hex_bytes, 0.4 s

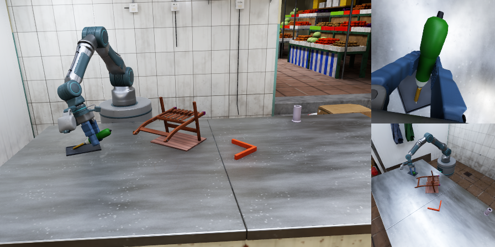R -410 489 1219, 36 93 -10, -12 -6 -99, 25. Base. Camera 534, -1 32 95, 100 3 0

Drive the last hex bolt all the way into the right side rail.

7888127D1800800800FFF800800800
